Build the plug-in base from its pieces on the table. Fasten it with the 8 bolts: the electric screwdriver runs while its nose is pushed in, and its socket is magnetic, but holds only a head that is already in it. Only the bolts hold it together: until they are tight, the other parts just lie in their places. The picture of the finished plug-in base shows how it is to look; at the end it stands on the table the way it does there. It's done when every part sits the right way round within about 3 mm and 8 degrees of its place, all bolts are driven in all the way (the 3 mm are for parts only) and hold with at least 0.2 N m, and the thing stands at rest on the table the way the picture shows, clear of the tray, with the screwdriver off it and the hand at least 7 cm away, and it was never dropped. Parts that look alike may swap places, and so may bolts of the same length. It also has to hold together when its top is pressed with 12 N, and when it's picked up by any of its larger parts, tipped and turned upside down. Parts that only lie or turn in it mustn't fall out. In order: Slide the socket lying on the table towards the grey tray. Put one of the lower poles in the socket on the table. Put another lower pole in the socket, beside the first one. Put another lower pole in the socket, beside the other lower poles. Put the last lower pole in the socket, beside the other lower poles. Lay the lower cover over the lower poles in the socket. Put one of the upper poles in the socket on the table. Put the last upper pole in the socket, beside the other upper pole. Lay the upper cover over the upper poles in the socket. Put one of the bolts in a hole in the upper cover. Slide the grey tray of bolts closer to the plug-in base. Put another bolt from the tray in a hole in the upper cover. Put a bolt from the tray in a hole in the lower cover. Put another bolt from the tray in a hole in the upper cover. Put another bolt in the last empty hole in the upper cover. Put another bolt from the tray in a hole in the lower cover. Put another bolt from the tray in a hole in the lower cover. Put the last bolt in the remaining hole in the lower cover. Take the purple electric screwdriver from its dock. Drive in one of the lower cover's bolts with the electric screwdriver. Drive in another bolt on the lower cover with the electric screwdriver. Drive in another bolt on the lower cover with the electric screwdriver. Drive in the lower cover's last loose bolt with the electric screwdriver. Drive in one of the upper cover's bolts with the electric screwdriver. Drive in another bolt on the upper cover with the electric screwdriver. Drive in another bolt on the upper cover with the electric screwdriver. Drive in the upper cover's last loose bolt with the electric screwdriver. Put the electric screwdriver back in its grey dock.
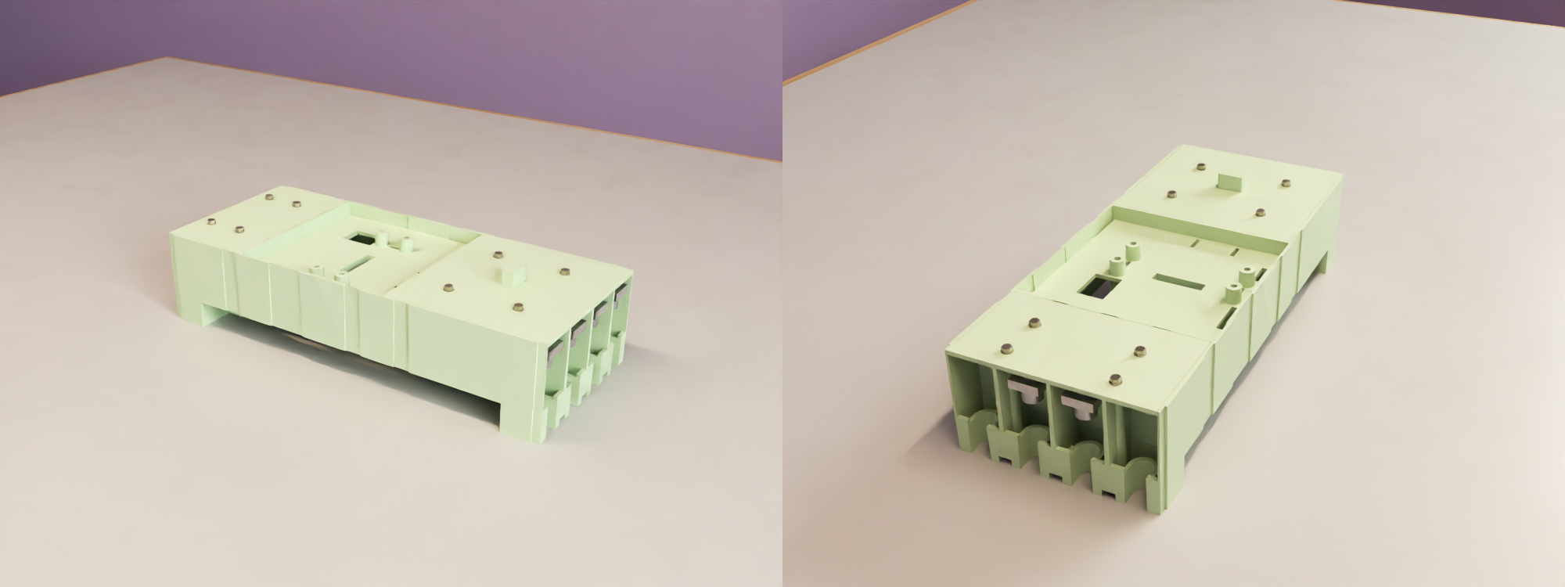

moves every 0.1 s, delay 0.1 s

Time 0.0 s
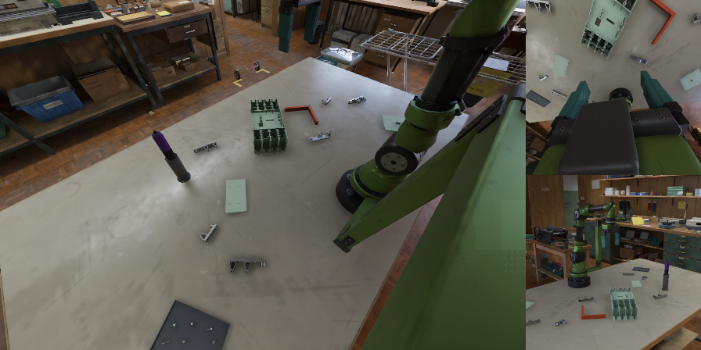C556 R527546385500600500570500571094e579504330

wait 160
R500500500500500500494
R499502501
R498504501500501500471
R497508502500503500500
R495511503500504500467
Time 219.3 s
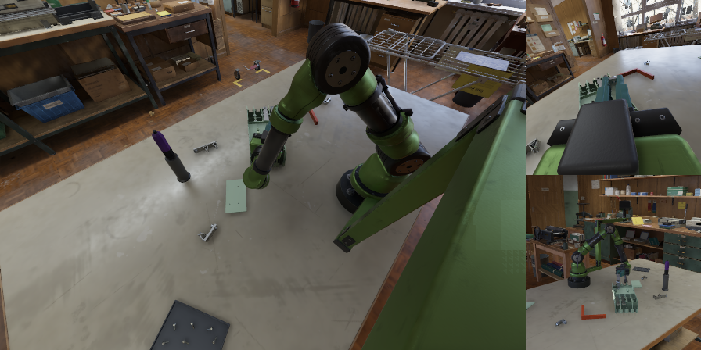C556 R514597370525496597597500475013e531528318

hold
R500501500500500500496
hold
R500500500
R500500500500500500505
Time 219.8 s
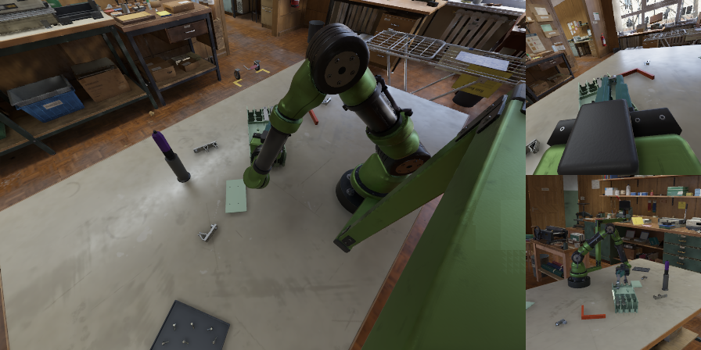C556 R514597370525496597597500475013e531529319

hold
hold
R500500500500500500492
hold
hold
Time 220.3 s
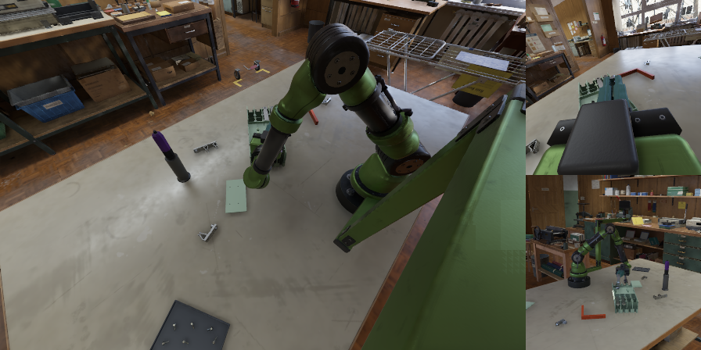C556 R514597370525496597597500475008e531529319

hold
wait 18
R500498500
R500494500
R500488501499500500500
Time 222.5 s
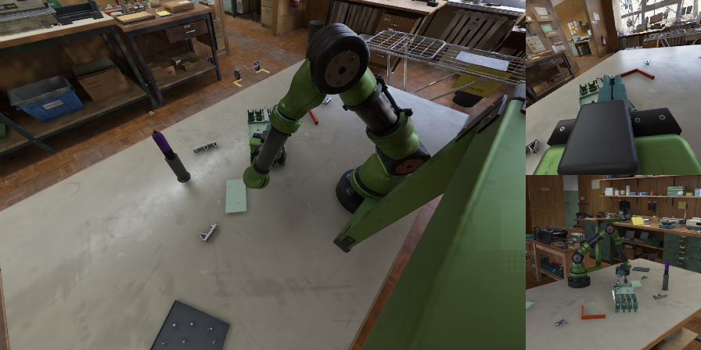C556 R514597370525496597597500475007e531528319

R499479505497500500500
R497472510493500500500
R495470515488500501500
R494470519485500501500
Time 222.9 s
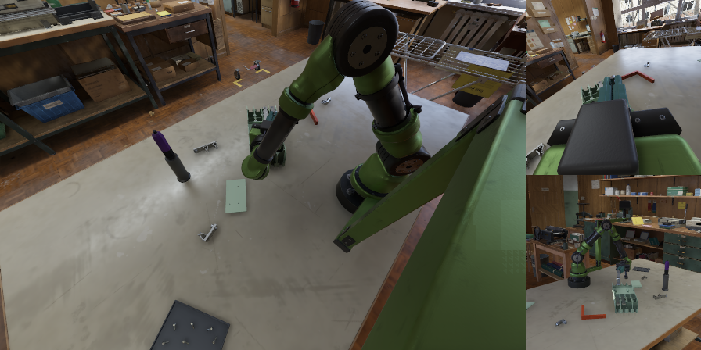C556 R514589372525501597597499475007e539521320

R493473521483499501500
R491478521482499501500
R492482521482499501500
R492485521482498501500
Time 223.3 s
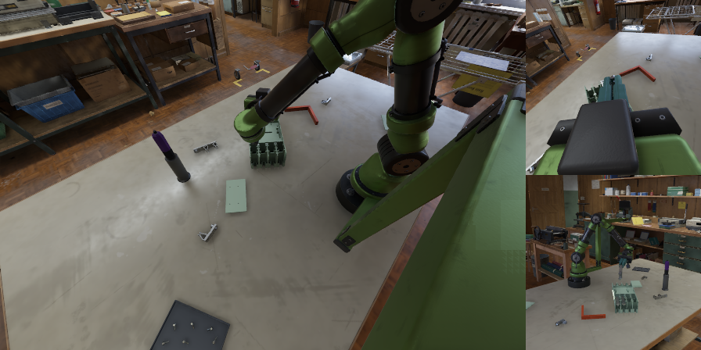C556 R511577381524526593597494476007e555511325

R493488522482498501500
R493492521483498501500
R493495521483498502500
R494498521482498502500
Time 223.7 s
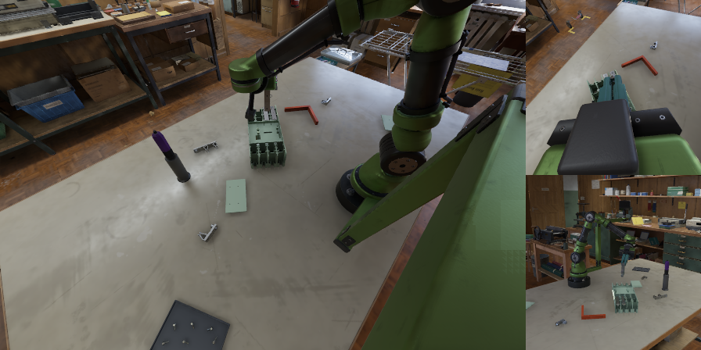C556 R507572391522551583598489481007e563508328

R494502521482497502500
R494505521482497502500
R494507521482497502500
R494510521483497502500
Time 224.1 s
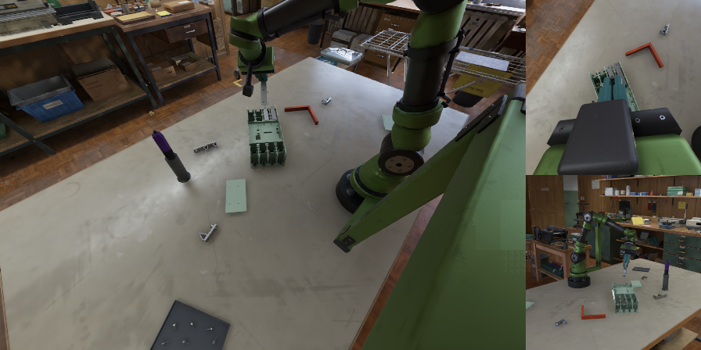C556 R505573400517573566599488488007e564508334

R495514521483497502500
R495518520482497503500
R495522520482496503500
R496524521483496503500
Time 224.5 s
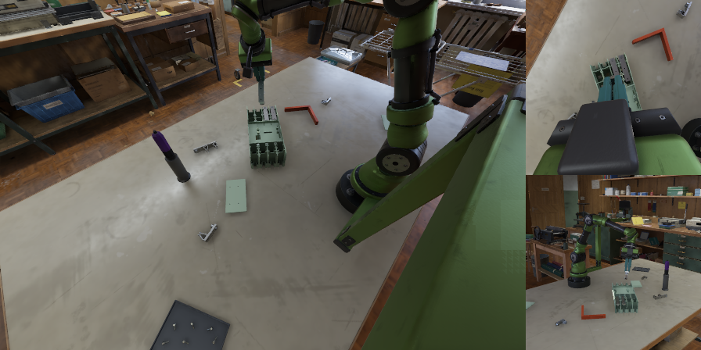C556 R502579409512589545599489495007e560512343

R496527520483496504500
R496529519483496504500
R495532520483496504500
R494534518484497503500
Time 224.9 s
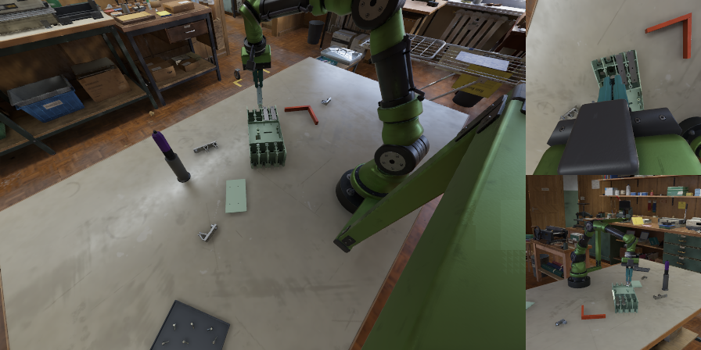C556 R500591418505598520600494504007e556521357

R497535514488498503500
R499531509492498502500
R500521504496498501500e501514514
R500512500
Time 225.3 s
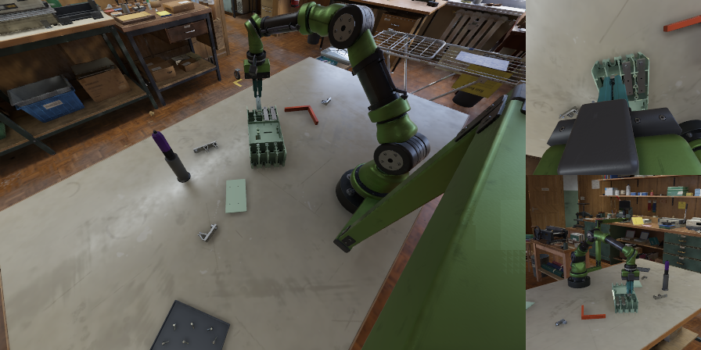C556 R499605424500600501600499508007e553533370

hold
hold
hold
R500500500499500500500
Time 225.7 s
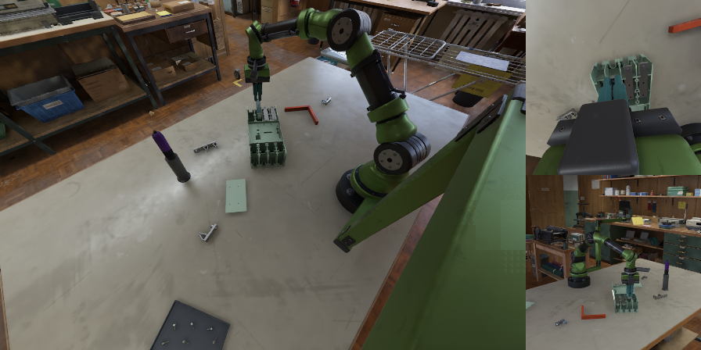C556 R499608424500600501600500509007e554535372

hold
hold
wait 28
R500501500499501500500
R500504499
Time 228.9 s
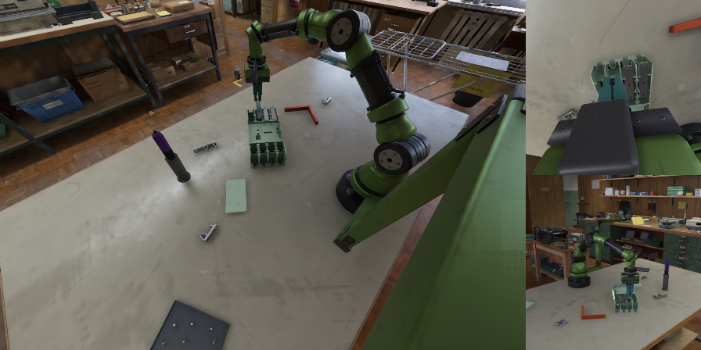C556 R499609424500600500600500509007e554535372

R500505499498500500500
R500505499
R499505499498500500500
R499505499
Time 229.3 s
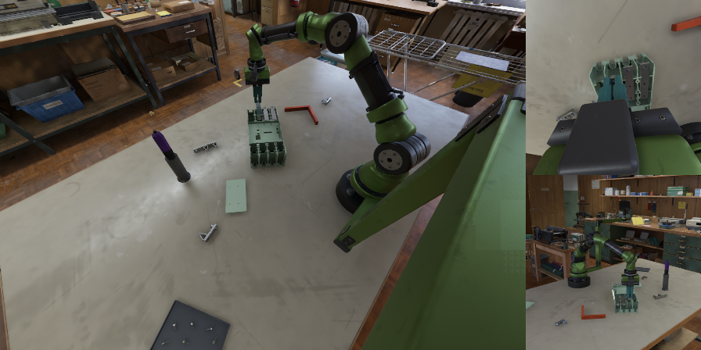C556 R499611424500600497600500509007e553536373

R499505499
R500506499
R500505500
R500505501
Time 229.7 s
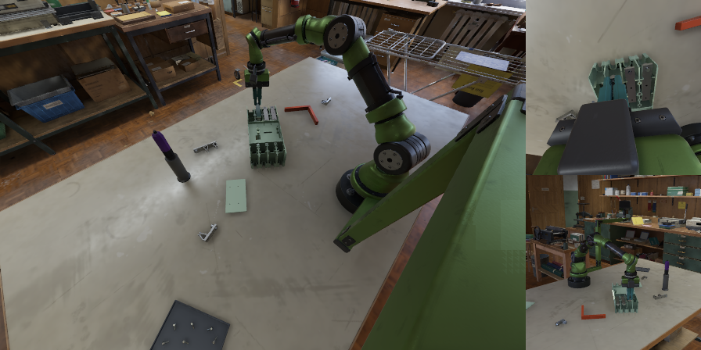C556 R498613424500600497600500509007e553537373

R500505500
R500504500
R500502501
R501502501
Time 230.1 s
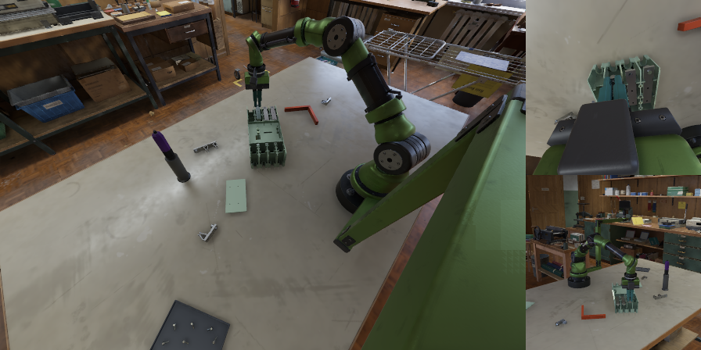C556 R498615424500600496600500508007e553538374

R501502501
R500502500
R500501499500499500500
hold
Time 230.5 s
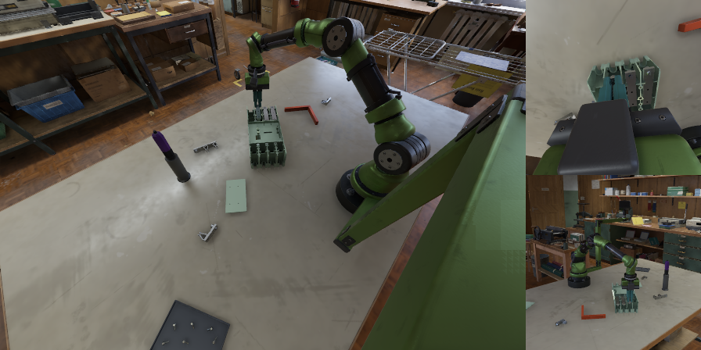C556 R498616424500600496600500509007e553539374

hold
hold
R501500500500501500500
hold
R501499501500501500500
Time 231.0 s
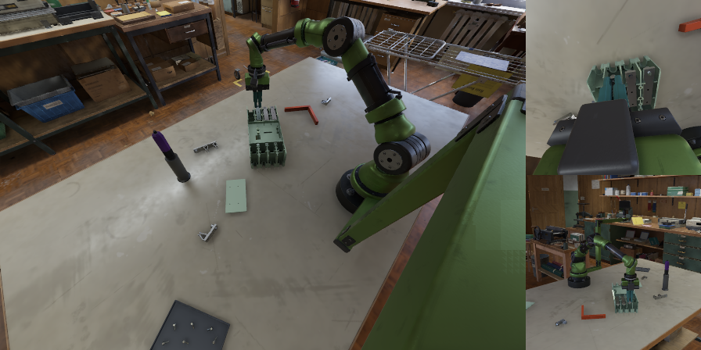C556 R498616424500600497600500509007e553538374

R500499501
R499499501
hold
R499500500500499500500
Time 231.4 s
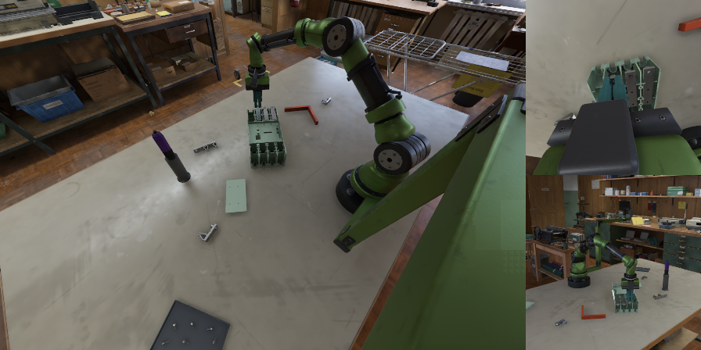C556 R498616424500600496600500508007e553538374

hold
R500499499500499500500
hold
R501500500500500500500
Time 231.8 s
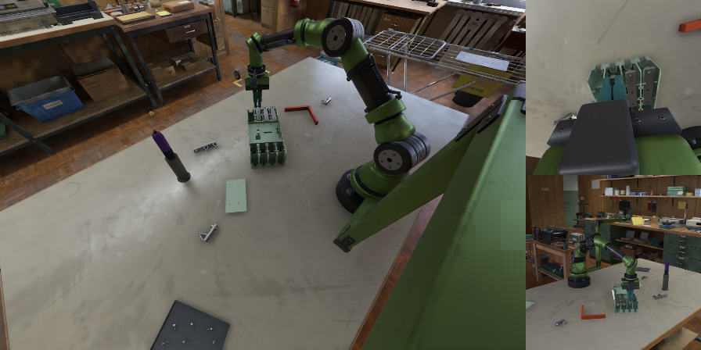C556 R498616424500600496600500509007e552538374

R500501500
R499502500500501500500
R499504500
R500505500
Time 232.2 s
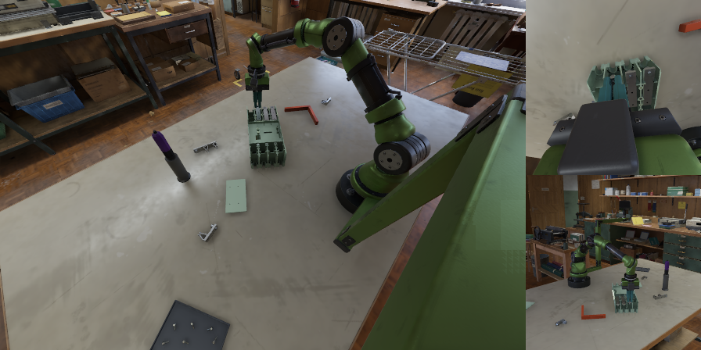C556 R498617424500600497600500509007e552538374

R500504500
R500503500
R500504500
hold
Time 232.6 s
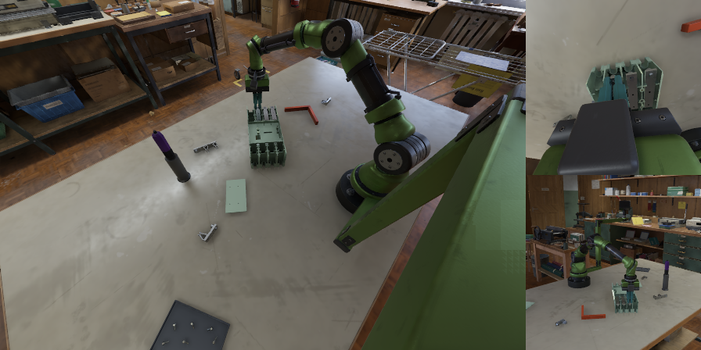C556 R498618424500600497600500508007e552539374

R500502500
hold
hold
hold
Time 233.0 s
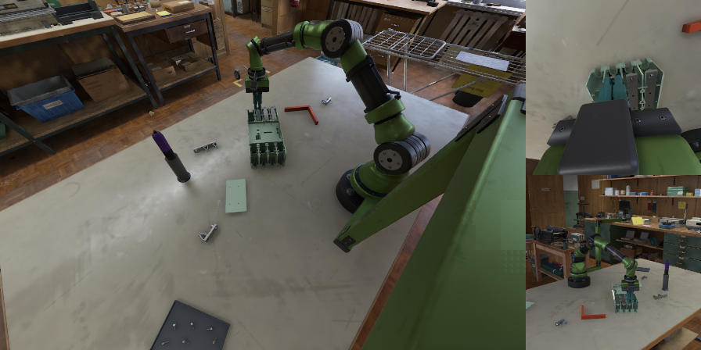C556 R498619424500600497600500508007e552539375

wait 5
R500502500500500500514
R500502500500500500503
hold
R500499500
R500496500
